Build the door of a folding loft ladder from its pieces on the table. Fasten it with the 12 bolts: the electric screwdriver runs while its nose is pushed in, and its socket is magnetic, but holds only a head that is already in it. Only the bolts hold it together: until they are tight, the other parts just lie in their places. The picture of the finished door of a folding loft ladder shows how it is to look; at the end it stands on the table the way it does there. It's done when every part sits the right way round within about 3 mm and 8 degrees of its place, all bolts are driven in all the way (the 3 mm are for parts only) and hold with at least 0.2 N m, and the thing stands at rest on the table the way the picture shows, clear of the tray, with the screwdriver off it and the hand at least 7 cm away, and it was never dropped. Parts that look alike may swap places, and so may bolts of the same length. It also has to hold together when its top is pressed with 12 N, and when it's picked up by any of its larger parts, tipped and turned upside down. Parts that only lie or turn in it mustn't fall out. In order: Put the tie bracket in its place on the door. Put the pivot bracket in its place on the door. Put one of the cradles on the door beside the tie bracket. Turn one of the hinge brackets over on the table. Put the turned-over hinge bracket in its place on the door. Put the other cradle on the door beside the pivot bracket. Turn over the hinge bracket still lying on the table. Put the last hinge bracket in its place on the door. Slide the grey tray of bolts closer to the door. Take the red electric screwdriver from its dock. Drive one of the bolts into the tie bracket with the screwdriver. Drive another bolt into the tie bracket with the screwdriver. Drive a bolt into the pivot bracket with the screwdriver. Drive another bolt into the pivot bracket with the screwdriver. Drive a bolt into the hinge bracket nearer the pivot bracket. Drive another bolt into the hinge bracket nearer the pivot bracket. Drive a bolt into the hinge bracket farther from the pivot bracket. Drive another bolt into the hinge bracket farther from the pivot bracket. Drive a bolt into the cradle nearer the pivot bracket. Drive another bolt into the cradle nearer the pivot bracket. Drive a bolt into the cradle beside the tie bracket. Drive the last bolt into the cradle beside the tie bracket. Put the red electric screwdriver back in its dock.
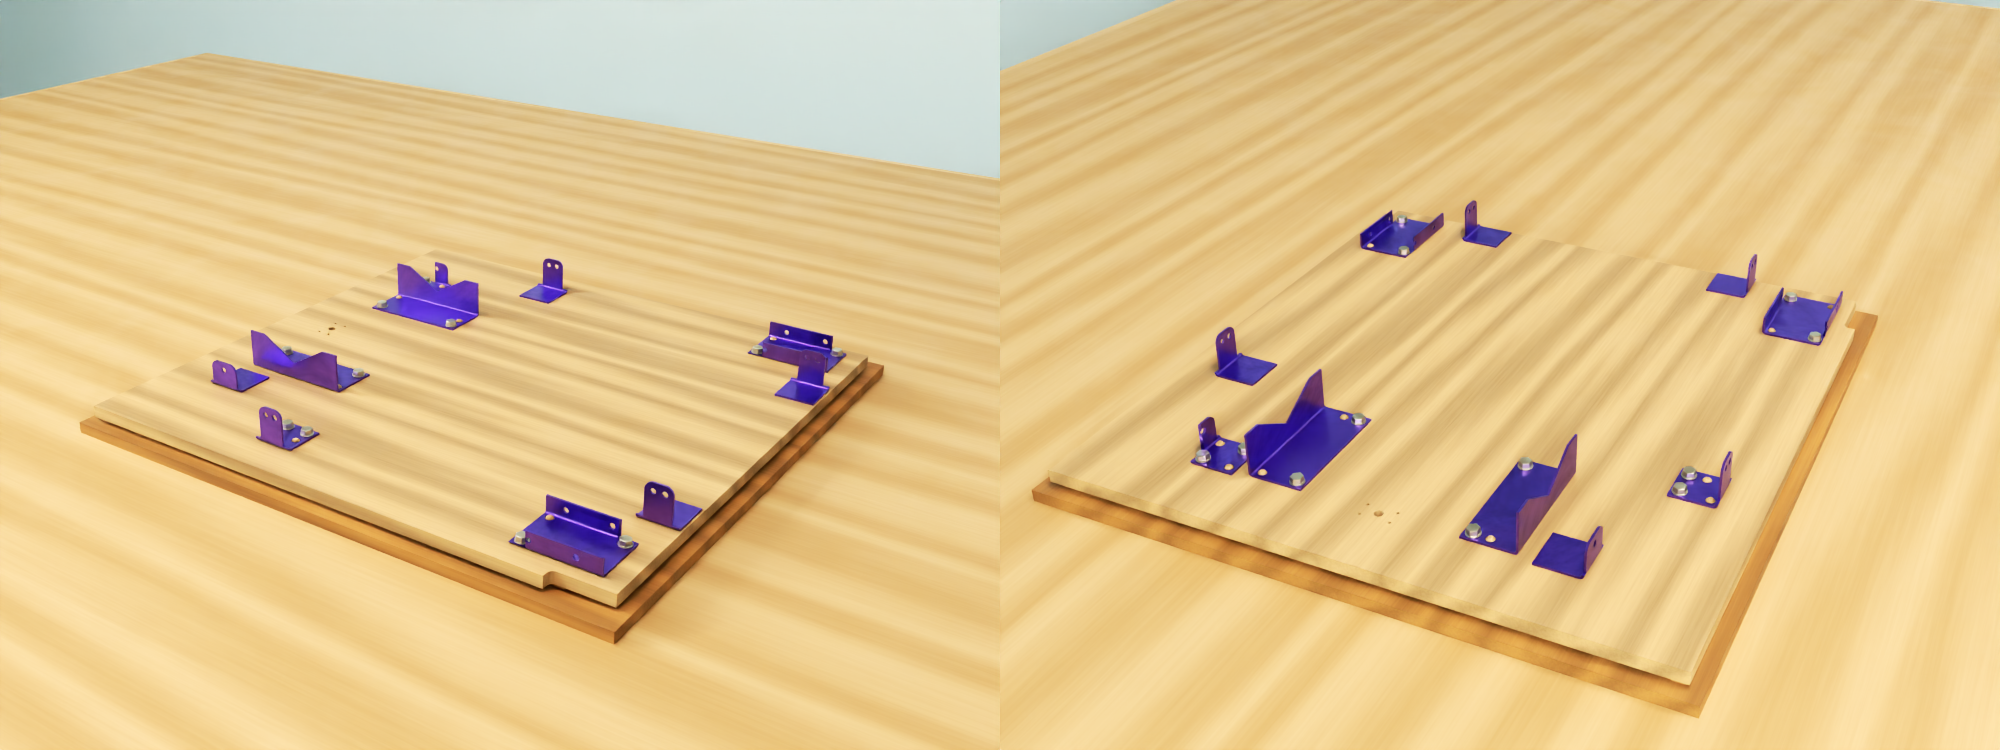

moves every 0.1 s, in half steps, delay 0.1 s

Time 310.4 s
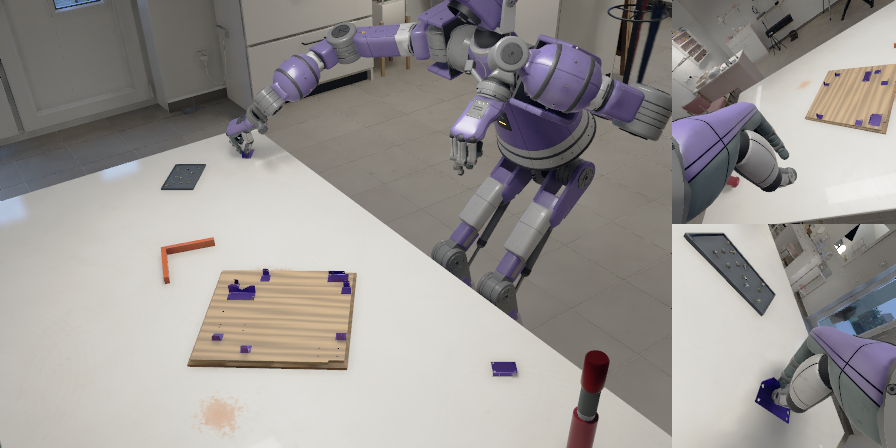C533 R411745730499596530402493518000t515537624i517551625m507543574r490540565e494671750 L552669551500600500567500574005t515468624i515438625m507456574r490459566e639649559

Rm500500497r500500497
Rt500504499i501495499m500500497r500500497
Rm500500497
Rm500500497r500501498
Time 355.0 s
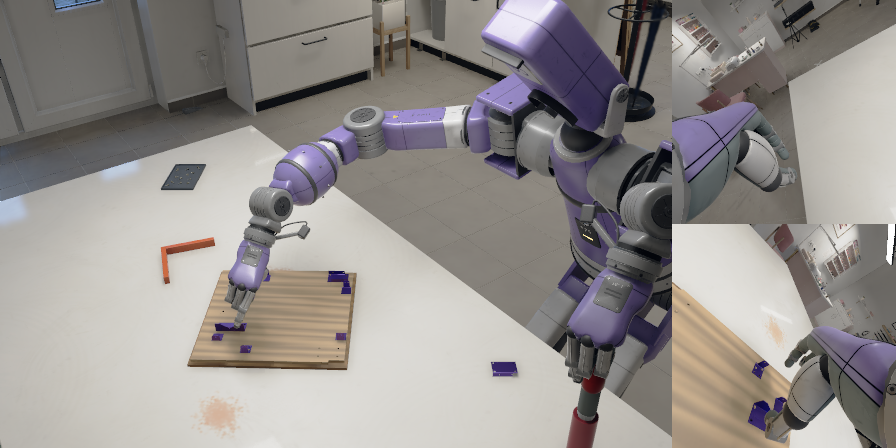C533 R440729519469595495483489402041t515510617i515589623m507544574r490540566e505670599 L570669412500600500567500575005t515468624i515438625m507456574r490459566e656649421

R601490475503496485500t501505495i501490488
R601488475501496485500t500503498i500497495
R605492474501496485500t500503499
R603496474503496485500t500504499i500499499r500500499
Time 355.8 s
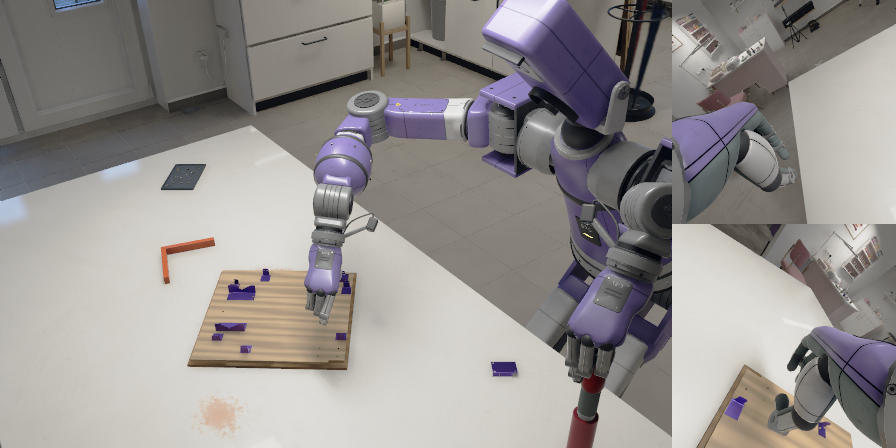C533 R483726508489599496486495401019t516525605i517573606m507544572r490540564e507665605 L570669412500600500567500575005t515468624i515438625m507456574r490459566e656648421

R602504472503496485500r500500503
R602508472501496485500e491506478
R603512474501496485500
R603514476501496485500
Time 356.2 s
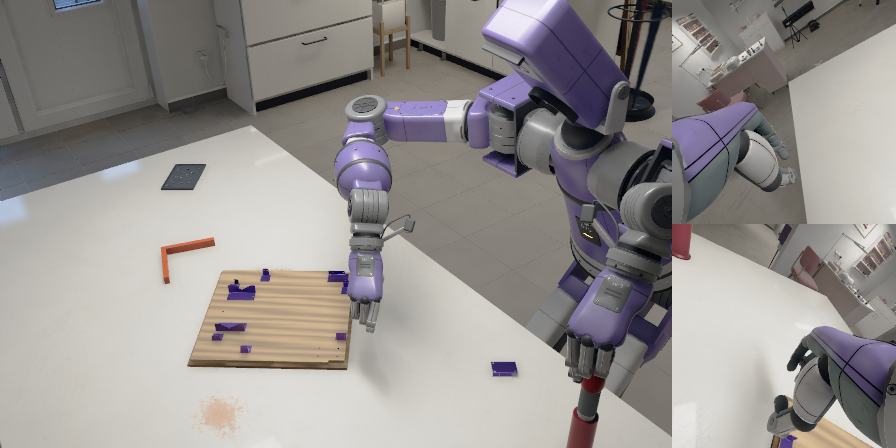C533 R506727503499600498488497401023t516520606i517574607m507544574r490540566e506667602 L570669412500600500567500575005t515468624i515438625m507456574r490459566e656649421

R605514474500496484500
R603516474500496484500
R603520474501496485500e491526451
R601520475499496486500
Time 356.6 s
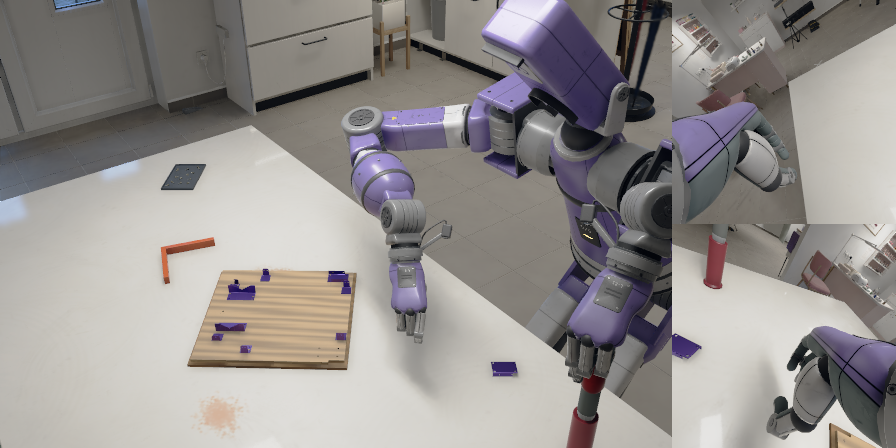C533 R528730498510599498491499400024t517520606i517574607m507544574r490540566e504671594 L570669412500600500567500575005t515468624i515438625m507456574r490459566e656649421

R601522475501496485500
R598520473501498485500
R587520476499498488500
R574518481500498490500
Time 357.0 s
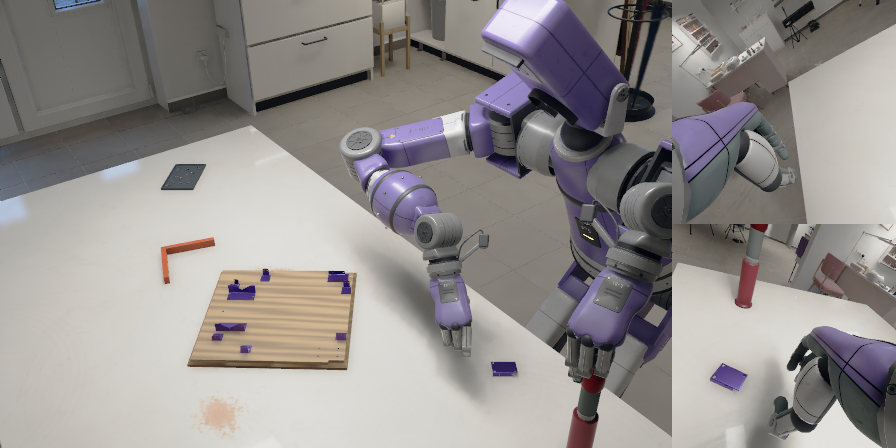C533 R549734492520598499493500400024t517520606i517574607m507544574r490540566e503679583 L570669412500600500567500575005t515468624i515438625m507456574r490459566e656649421

R550514486501498494500
R531506491499498496500
R515502494
R504500499e499496496
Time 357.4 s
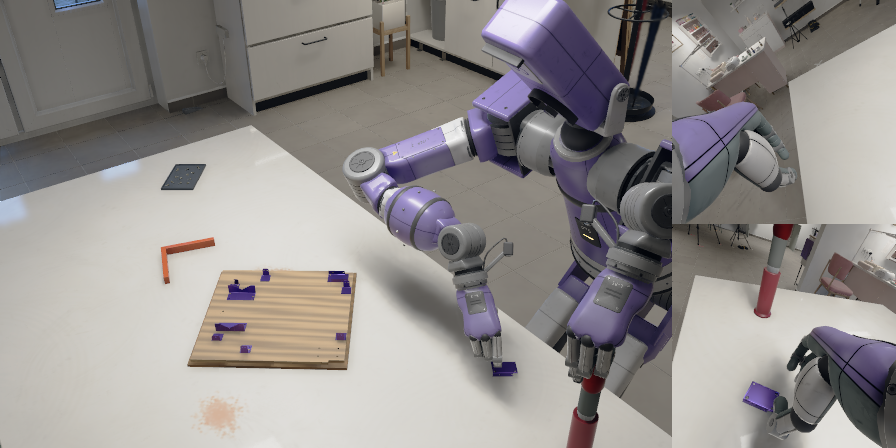C533 R561737489525597499494501400024t517520606i517574607m507544574r490540566e505686575 L570669412500600500567500575005t515468624i515438625m507456574r490459566e656649421

hold
hold
hold
hold
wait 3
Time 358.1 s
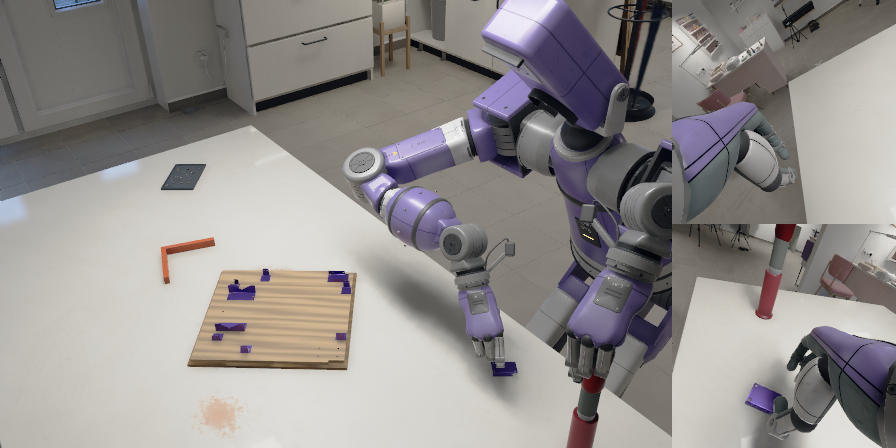C533 R562737489525597499495500400024t517520606i517574607m507544574r490540566e505685575 L570669412500600500567500575005t515468624i515438625m507456574r490459566e656649421

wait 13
R502504500
R502510501
R505522503
R507534503500498498500
R507540503
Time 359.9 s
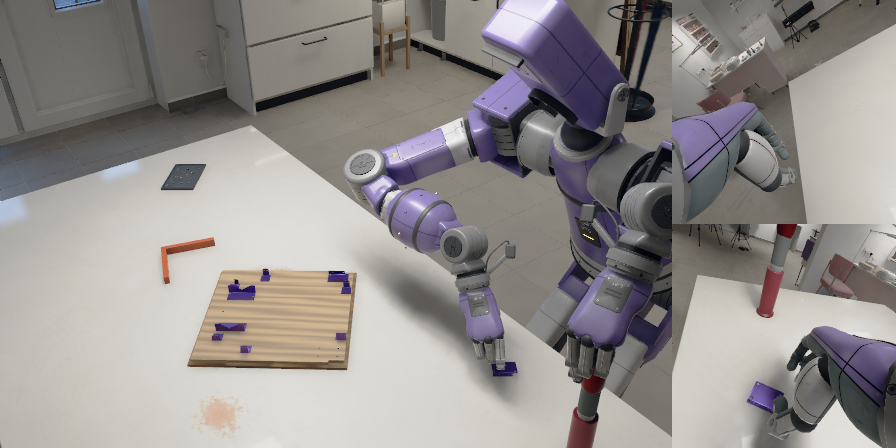C533 R562739489525597499494500400024t517520606i517574607m507544574r490540566e505687575 L570669412500600500567500575005t515468624i515438625m507456574r490459566e656649421

R505542505
R503540505
R503528503
R500518500
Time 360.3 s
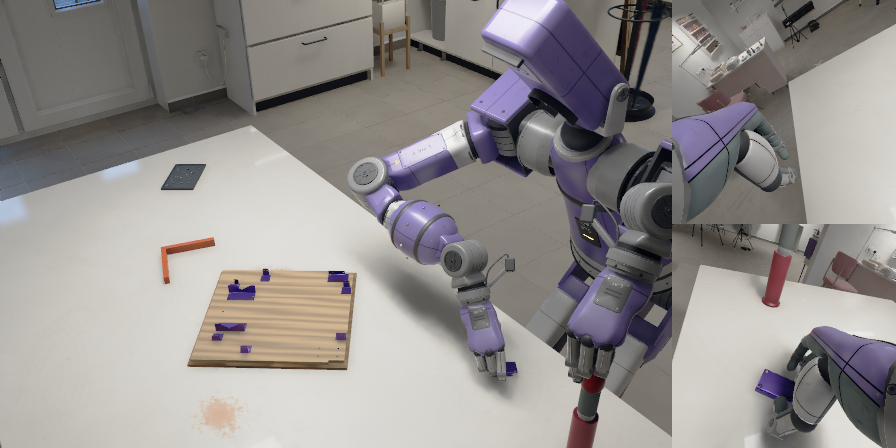C533 R563748490526597499496500400024t517520606i517574607m507544574r490540566e508692576 L570669412500600500567500575005t515468624i515438625m507456574r490459566e656649421

R500512500
R500506500
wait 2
Rt500499501
hold
Ri499500501
hold
R500500502i500499500
Rt500504500i500495500
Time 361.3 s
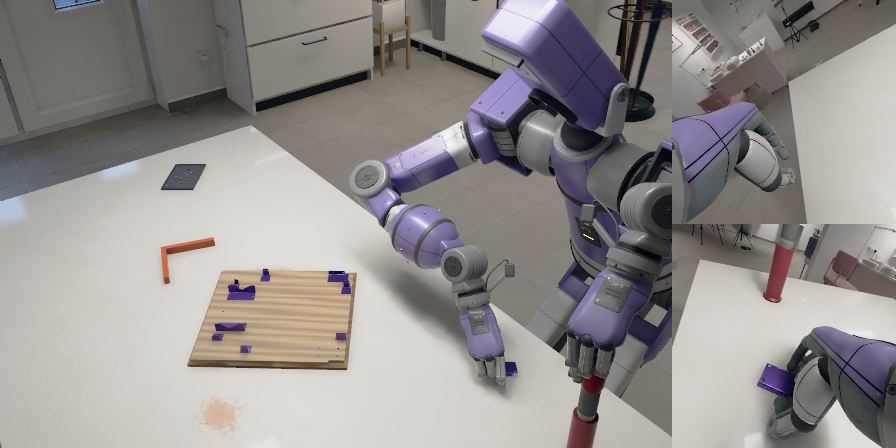C533 R563750490526597499496500400024t516519606i516574607m507544574r490540566e508694576 L570669412500600500567500575005t515468624i515438625m507456574r490459566e656649421

hold
Ri500495500
Ri500495500
Rt501503500i501495500
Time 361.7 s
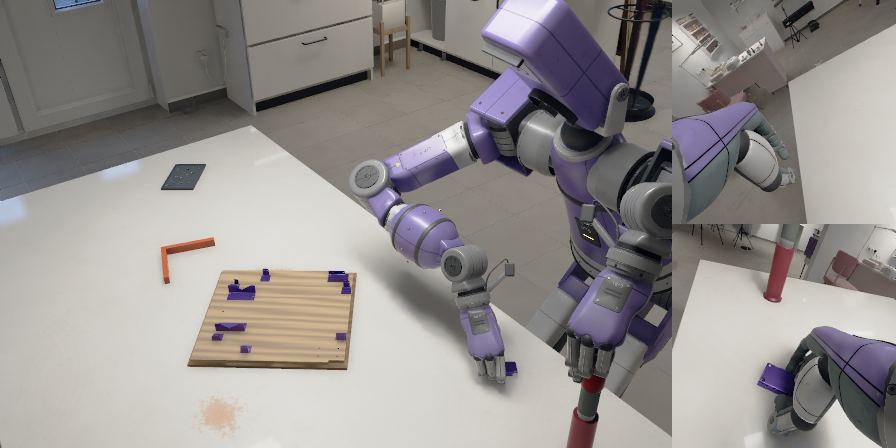C533 R563750491526597499495500400019t517523606i517569608m507544574r490540566e508694577 L570669412500600500567500575005t515468624i515438625m507456574r490459566e656649421

Ri501495500
Rt499500500i500499499
Rt499502499i500498498m500500497r500500498
Rr500500497
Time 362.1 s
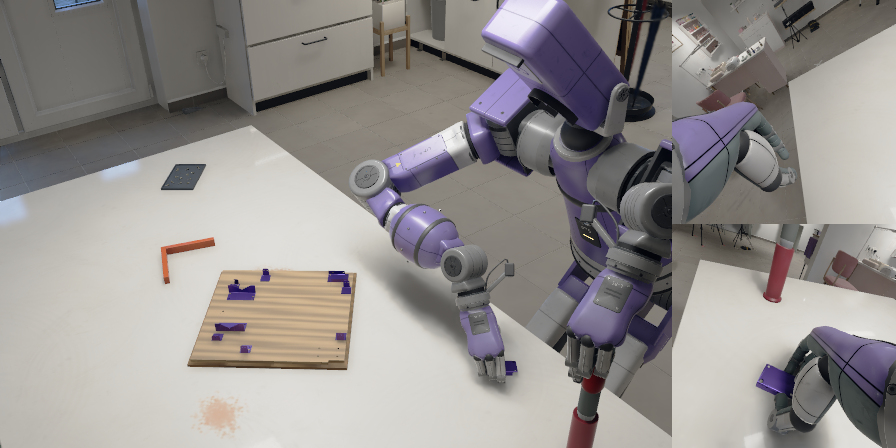C533 R563750490526597499495500400017t517523606i517566608m507544574r490540566e508694577 L570669412500600500567500575005t515468624i515438625m507456574r490459566e656649421

Rt500503499i500496499m500500497
Rm500500497r500500497
Rm500500497r500500497
R500496500i501496499m500500497
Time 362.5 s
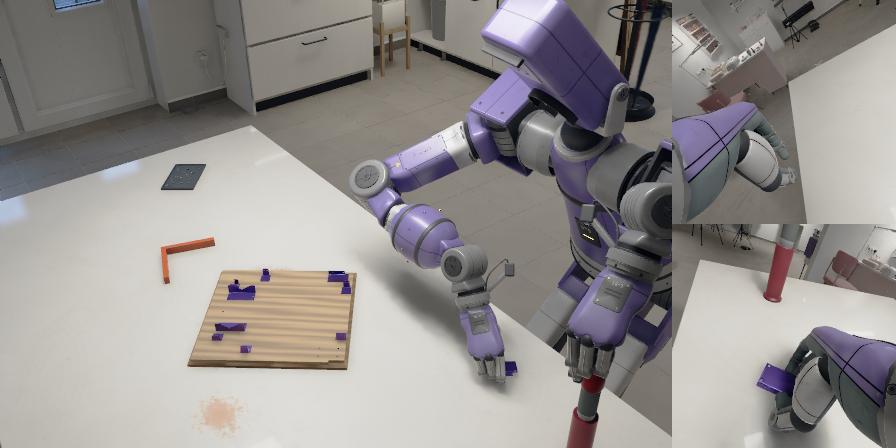C533 R563750490526597499495500400015t517525606i517567608m507544570r490540562e508694577 L570669412500600500567500575005t515468624i515438625m507456574r490459566e656649421

R500488500m500500497r500501498
R496476501497496503500e492480502
R487466505490490509500r500501499
R470464513479482517500r500501499
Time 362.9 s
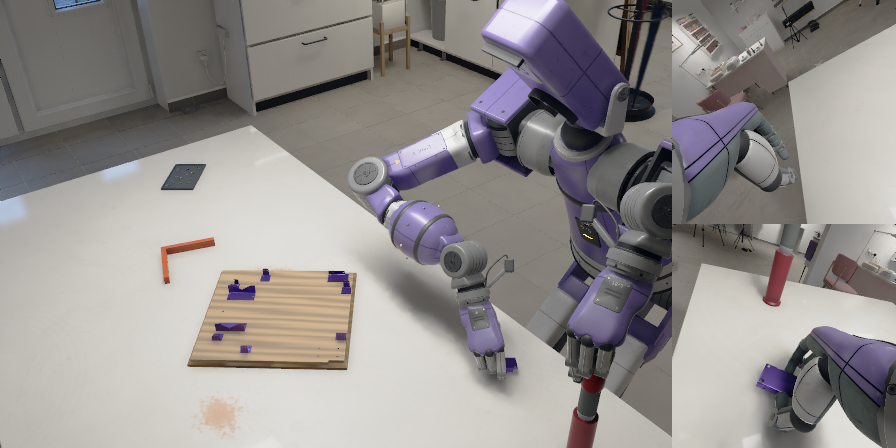C533 R563747491524597498497498400015t517525606i518567608m507544567r490541560e508692577 L570669412500600500567500575005t515468624i515438625m507456574r490459566e656649421

R453468519467472528500
R442472524459464536500
R438478523456462541500
R436482523459460544500
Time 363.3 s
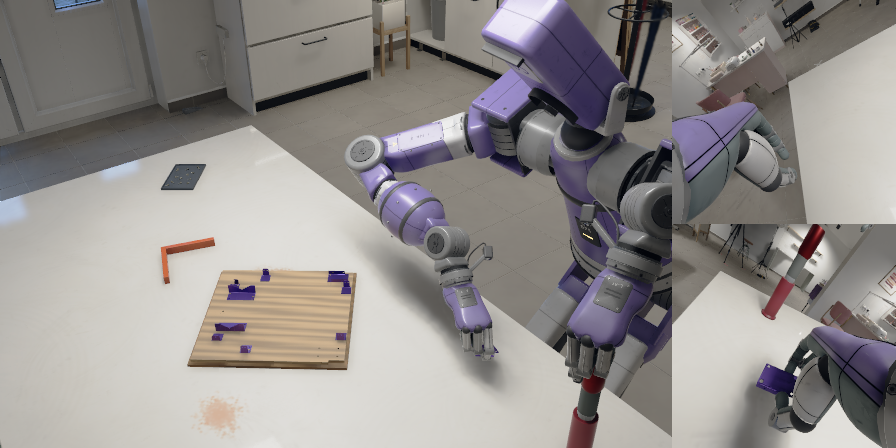C533 R552740494506597477521476405015t517525606i518567608m507544567r490542559e506685589 L570669412500600500567500575005t515468624i515438625m507456574r490459566e656649421

R436488525462462548500
R438492527465464551500
R436498525466466555500
R438504523470468556500
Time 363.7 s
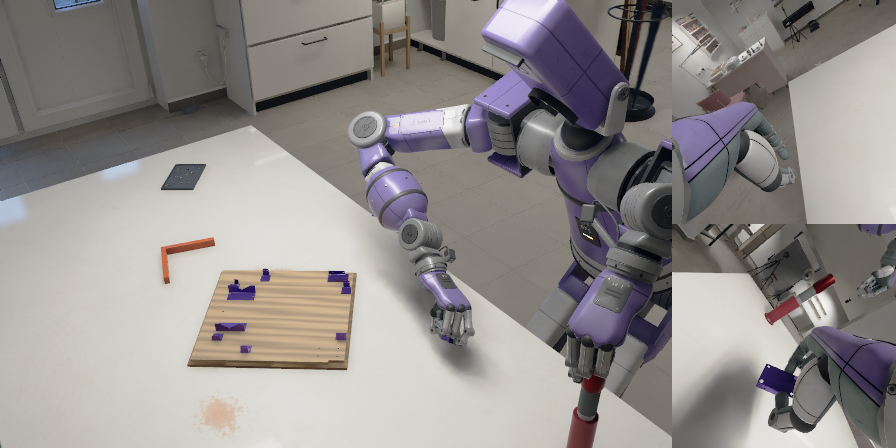C533 R537737498483585450556466424015t517525606i518567608m507544567r490542559e508677604 L570669412500600500567500575005t515468624i515438625m507456574r490459566e656649421

R436508523470470558500
R436510523473474560500
R436512523475478561500
R445516519480482556500
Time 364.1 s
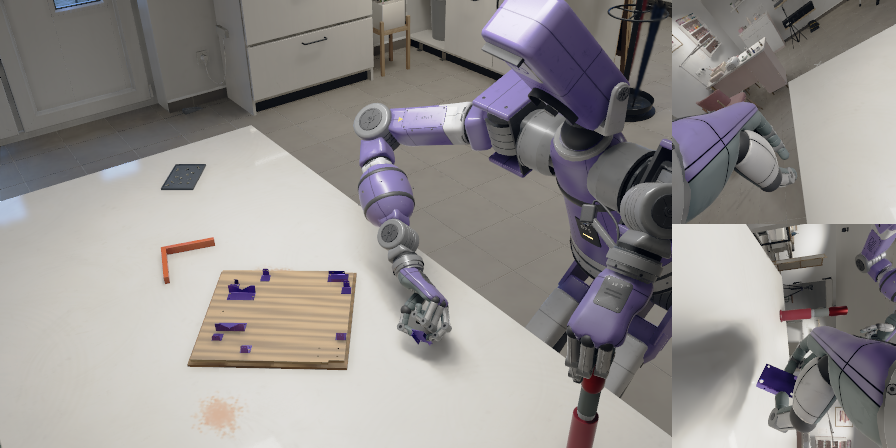C533 R523738502464560428582483445015t517525606i518567608m507544567r490542559e512676613 L570669412500600500567500575005t515468624i515438625m507456574r490459566e656649421

R460520515487488540500
R480522511491494525500
R496518509
R507512511
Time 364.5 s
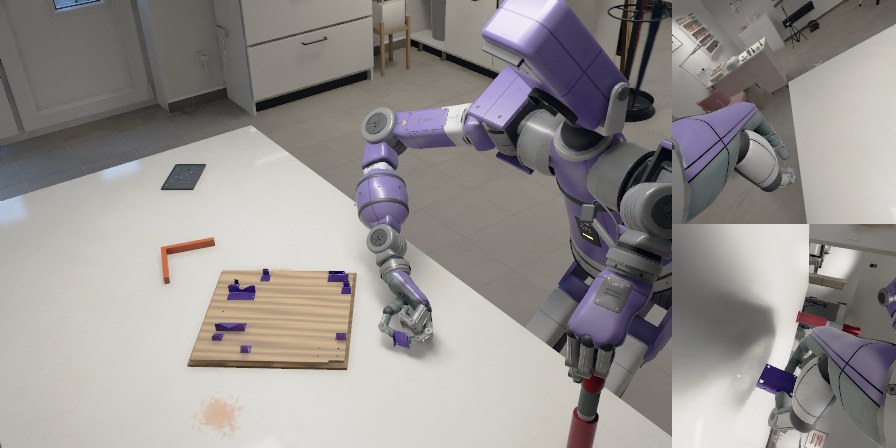C533 R516741504457543420588500453015t517525606i518567608m507544567r490542559e517681617 L570669412500600500567500575005t515468624i515438625m507456574r490459566e656649421

R508506515
R510506516503500497500
R512506518505500497500
R512506516509500496500
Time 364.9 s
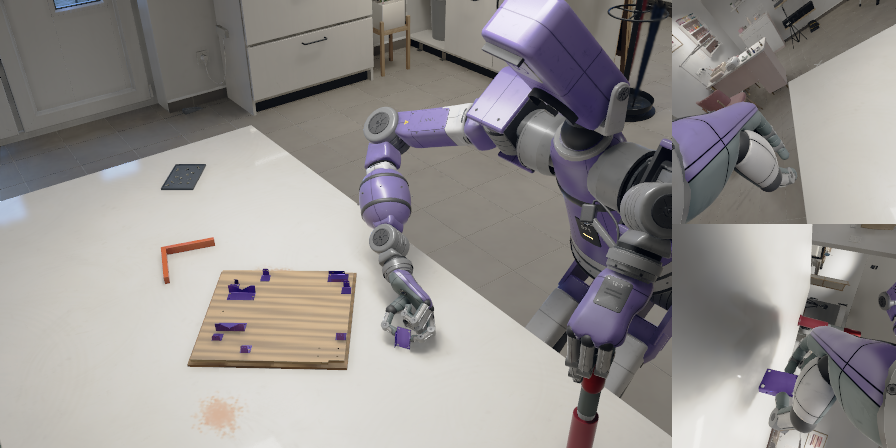C533 R518742507457544421588500453015t516525606i518567608m507544567r490542559e518682619 L570669412500600500567500575005t515468624i515438625m507456574r490459566e656649421

R509508514515500492500
R507506513514500491500
R504506509513500493500
R503506505507500496500
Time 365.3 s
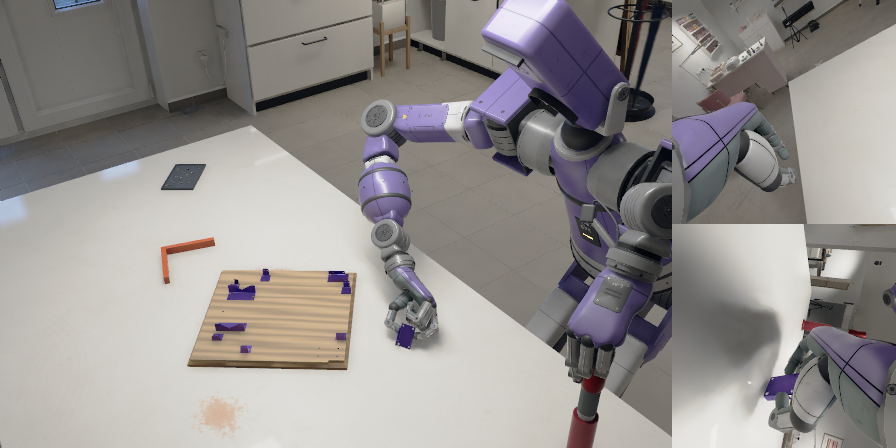C533 R519744511459552425588500453015t517525606i518567608m507544567r490542559e517677619 L570669412500600500567500575005t515468624i515438625m507456574r490459566e656649421

hold
R500502500t500501500i500498499
Rt500499500i500501500
hold
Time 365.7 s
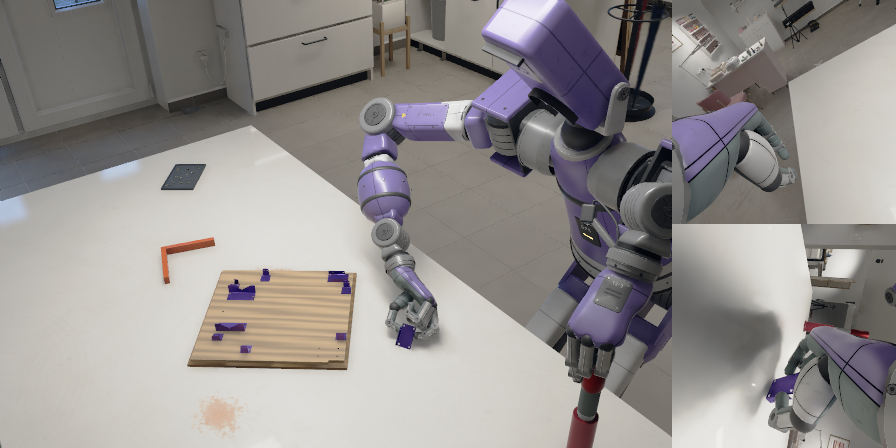C533 R520744511460554426588500453015t517525606i518567608m507544566r490542559e516675619 L570669412500600500567500575005t515468624i515438625m507456574r490459566e656649421

Rt500498500i500502500
Rt500497500i500503500
Rt499496500i499504500
Rt499496500i499506500m500500503r500499503
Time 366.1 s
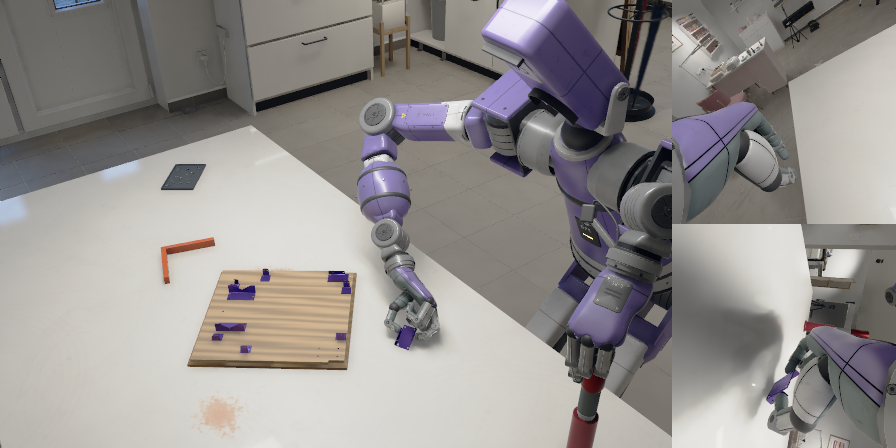C533 R520745511460554426588500453019t517522606i518569608m507544566r490542559e516675618 L570669412500600500567500575005t515468624i515438625m507456574r490459566e656649421

Rm500500505r500499505
Rt500499500m500500506r500499505
Ri500501499r500499504
Rm500500503
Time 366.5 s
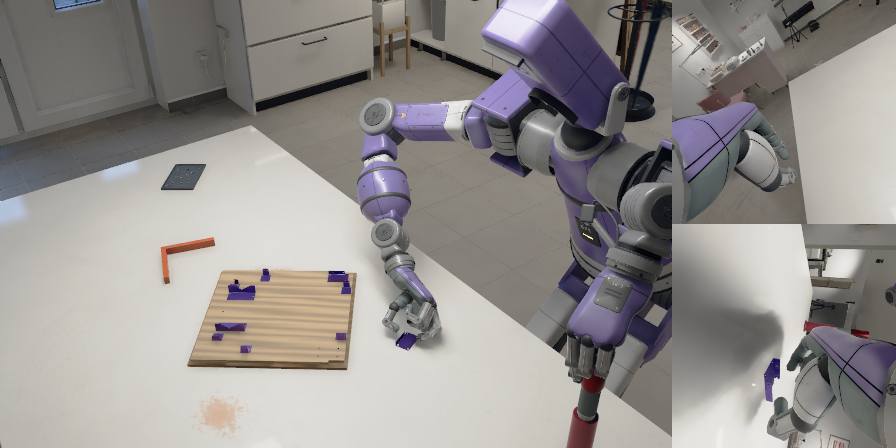C533 R520744511460554426588500453025t516519606i517575608m507544572r490541564e516675618 L570669412500600500567500575005t515468624i515438625m507456574r490459566e656649421

hold
Rr500500501
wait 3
R500496500502500500500
R500492500
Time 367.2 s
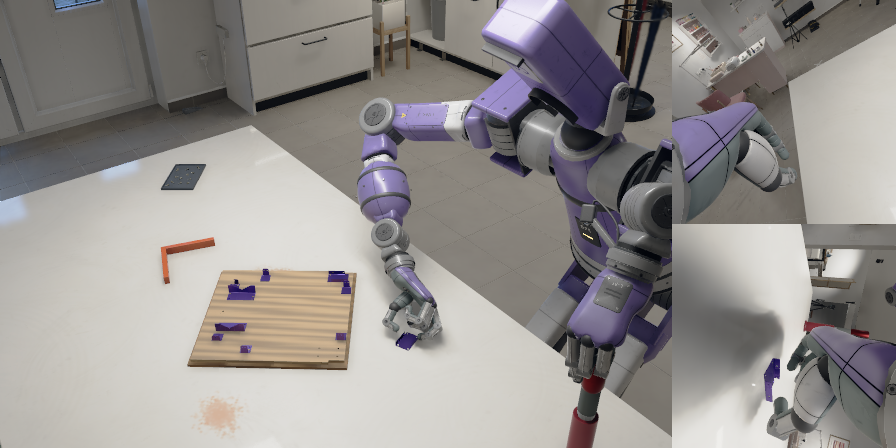C533 R520744511460554426588500453025t516519606i517575607m507544574r490540566e516675618 L570669412500600500567500575005t515468624i515438625m507456574r490459566e656649421

R500482498507500496500
R500474498512500491500
R497468497520500487500
R497470497527500485500
